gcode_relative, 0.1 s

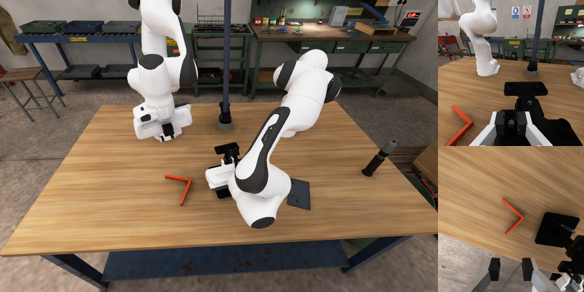R 419 -261 279, 1 -1 -100, -43 90 -1, 28. L 482 -34 201, -96 -26 -14, -26 96 0, 16. Camera 991 -105 770, -72 5 -69, 6 100 1

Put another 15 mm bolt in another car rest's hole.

T2 G91 G1 X5.0 Y0.5 Z5.6
